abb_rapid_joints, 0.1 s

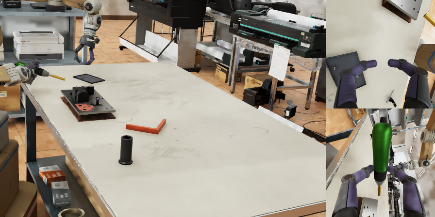R joints 25 33 -61 107 -28 8 46, 283 43 881, 6 98 -16, 25 14 96, 27, tips 0 -22 146, 0 21 146. L joints 89 33 -99 53 -79 30 157, 453 281 866, -14 -41 -90, -67 -63 39, 22, tips 0 24 130, 0 -15 131. Torso joints 483. Base. Camera 833 -2004 1457, 2 94 -33, 100 1 8
T_ROB_R: MoveAbsJ [24.8,32.8,-60.7,106.7,-27.6,8.2,45.6], vmax, fine, tool0;
T_ROB_R: g_MoveTo 26.8;
T_ROB_R: Set_thumb [0.0,-22.4,145.6];
T_ROB_R: Set_index [0.0,21.0,146.0];
T_ROB_L: MoveAbsJ [89.0,32.8,-98.7,53.3,-79.3,29.9,157.2], vmax, fine, tool0;
T_ROB_L: g_MoveTo 22.0;
T_ROB_L: Set_thumb [0.0,23.6,130.3];
T_ROB_L: Set_index [0.0,-15.0,131.0];
Set_torso [482.9];
Set_base [0.0,0.0,0.0];

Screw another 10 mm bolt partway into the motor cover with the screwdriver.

T_ROB_R: MoveAbsJ [29.8,24.4,-66.2,97.2,-27.7,10.0,34.0], vmax, fine, tool0;
T_ROB_R: g_MoveTo 11.8;
T_ROB_R: Set_thumb [0.0,5.8,133.3];
T_ROB_R: Set_index [0.0,-17.9,124.9];
T_ROB_L: MoveAbsJ [90.8,36.5,-105.6,58.8,-75.7,25.4,160.2], vmax, fine, tool0;
T_ROB_L: g_MoveTo 17.4;
T_ROB_L: Set_thumb [0.0,18.9,130.2];
T_ROB_L: Set_index [0.0,-14.6,131.1];
Set_torso [480.4];
